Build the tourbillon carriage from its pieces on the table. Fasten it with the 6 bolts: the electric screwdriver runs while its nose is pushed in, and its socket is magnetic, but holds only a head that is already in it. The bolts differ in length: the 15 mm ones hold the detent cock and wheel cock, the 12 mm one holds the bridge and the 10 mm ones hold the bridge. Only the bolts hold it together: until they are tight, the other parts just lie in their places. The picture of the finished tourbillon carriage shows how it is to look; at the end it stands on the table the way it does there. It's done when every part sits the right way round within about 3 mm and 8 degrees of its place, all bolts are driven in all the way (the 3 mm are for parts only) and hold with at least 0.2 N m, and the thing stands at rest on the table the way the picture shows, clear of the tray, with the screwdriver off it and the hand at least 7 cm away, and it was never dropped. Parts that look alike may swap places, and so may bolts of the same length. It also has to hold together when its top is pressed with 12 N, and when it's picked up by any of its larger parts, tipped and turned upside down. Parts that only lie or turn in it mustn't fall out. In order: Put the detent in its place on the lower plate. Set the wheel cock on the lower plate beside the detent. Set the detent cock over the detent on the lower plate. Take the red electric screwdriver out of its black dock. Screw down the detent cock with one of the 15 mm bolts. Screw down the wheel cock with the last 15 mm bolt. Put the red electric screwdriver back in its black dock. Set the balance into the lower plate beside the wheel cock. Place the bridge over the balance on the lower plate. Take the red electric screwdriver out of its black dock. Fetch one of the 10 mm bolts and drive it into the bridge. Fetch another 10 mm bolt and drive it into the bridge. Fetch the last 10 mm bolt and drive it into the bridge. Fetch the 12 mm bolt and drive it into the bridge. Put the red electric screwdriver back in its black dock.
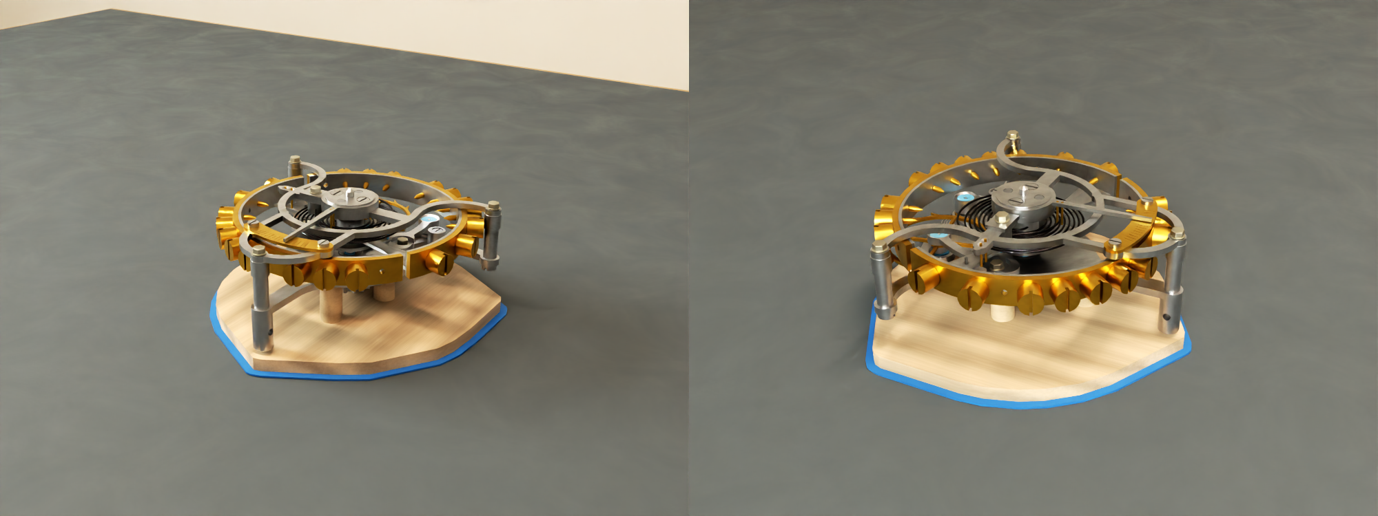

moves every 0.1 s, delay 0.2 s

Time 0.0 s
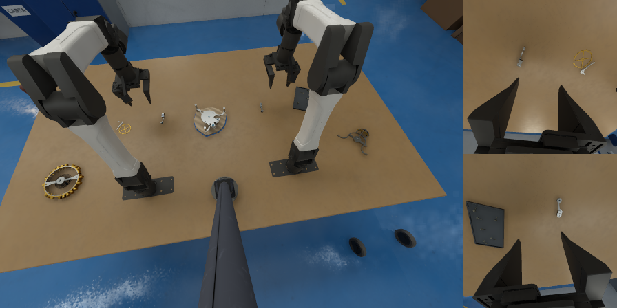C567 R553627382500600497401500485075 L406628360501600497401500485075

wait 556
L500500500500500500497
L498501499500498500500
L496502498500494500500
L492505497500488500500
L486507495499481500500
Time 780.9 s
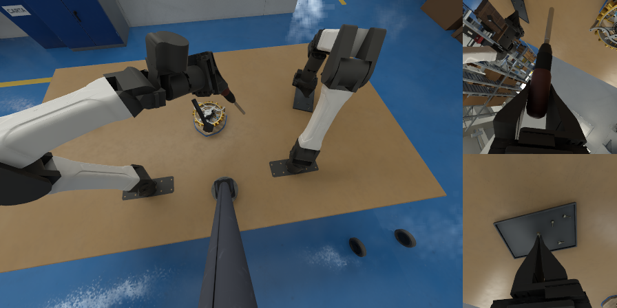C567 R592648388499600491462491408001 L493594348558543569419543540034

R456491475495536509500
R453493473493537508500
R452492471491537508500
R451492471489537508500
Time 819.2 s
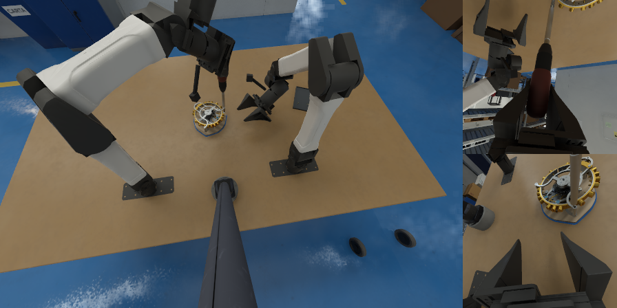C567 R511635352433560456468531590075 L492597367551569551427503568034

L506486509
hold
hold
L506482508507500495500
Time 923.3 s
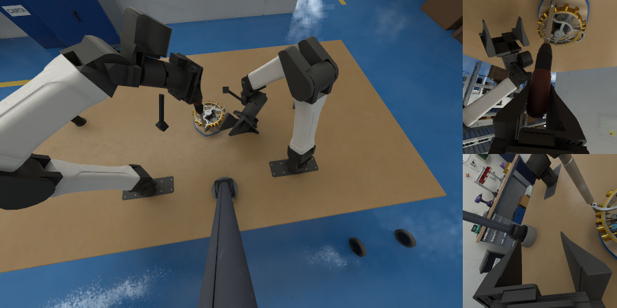C567 R494626326446533423455566560075 L472597341551570550427503568034

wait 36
L504491512
hold
L503491513
hold
L504491512507499498500
hold
hold
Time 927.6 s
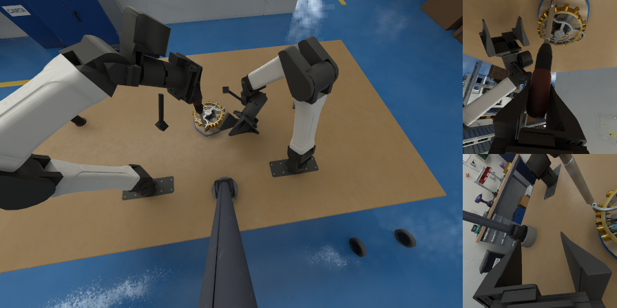C567 R494626326446533423455566560075 L472597341551570550427504568034

L503491513
hold
hold
hold
hold
hold
hold
hold
hold
hold
hold
hold
hold
hold
hold
hold
hold
hold
hold
hold
hold
hold
hold
hold
hold
hold
hold
hold
hold
hold
hold
hold
hold
hold
hold
hold
hold
hold
hold
hold
hold
hold
hold
hold
hold
hold
hold
hold
hold
hold
hold
hold
hold
hold
hold
hold
L503490513
L503490514
L503489514
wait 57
L503489514508499497500
L504489515
L504488515
hold
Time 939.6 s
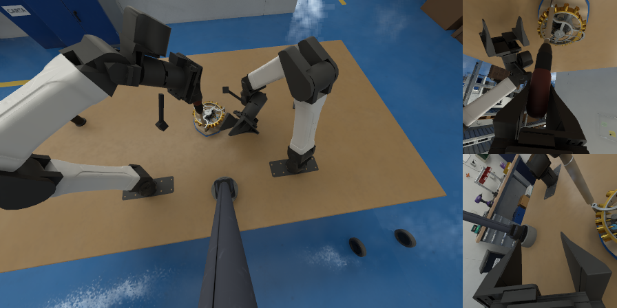C567 R494626326446533423455566560075 L472597341551570550427504568034

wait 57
L504488516
L504487517509499497500
L504487517510499497500
hold
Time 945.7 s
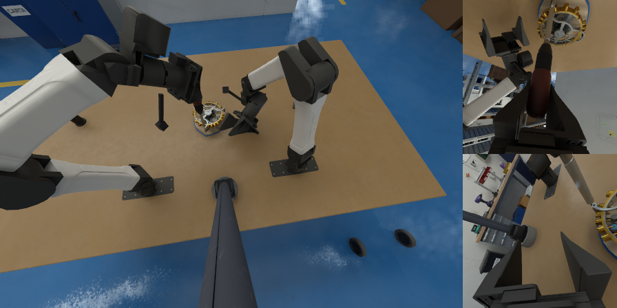C567 R494626326446533423455566560075 L472597341551570550427504568034

hold
hold
hold
hold
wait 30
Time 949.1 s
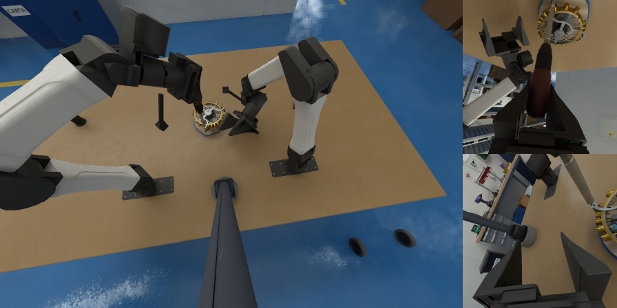C567 R494626326446533423455566560075 L472597341551570550427504568034

hold
hold
hold
hold
hold
hold
hold
hold
hold
hold
hold
hold
hold
hold
hold
hold
hold
hold
hold
hold
hold
hold
hold
hold
hold
L505487517
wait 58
L505486517
L505485518511499497500
L505484520
hold
hold
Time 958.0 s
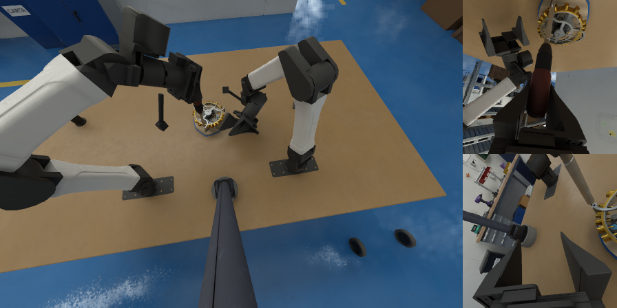C567 R494626326446533423455566560075 L472597341551570550427504568034

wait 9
L505484518
L506483512508500496500
L506481509507500495500
L506480508506500495500
L505478510
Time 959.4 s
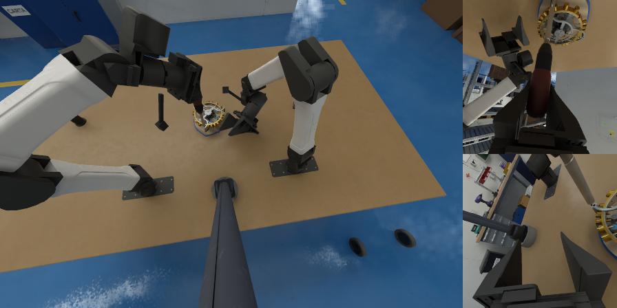C567 R494626326446533423455566560075 L472597341552570550428505569034

hold
hold
hold
hold
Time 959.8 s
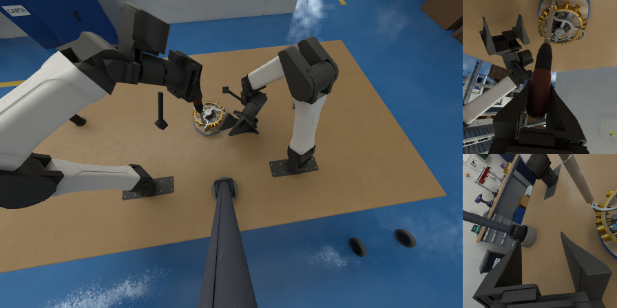C567 R494626326446533423455566560075 L472596341551570550427505569034

hold
hold
hold
hold
hold
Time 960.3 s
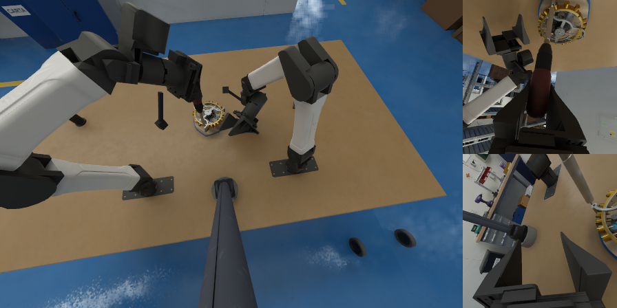C567 R494626326446533423455566560075 L472596341551570550427505569034

hold
hold
hold
hold
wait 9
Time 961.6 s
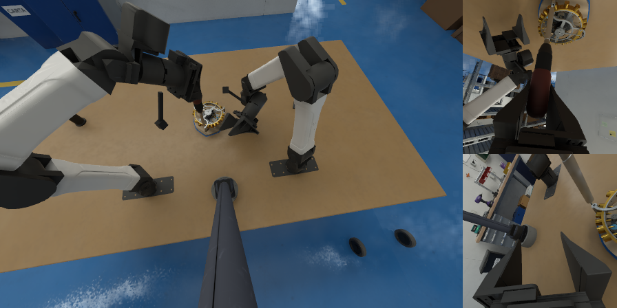C567 R494626326446533423455566560075 L472596341551570550427505569034

hold
hold
hold
hold
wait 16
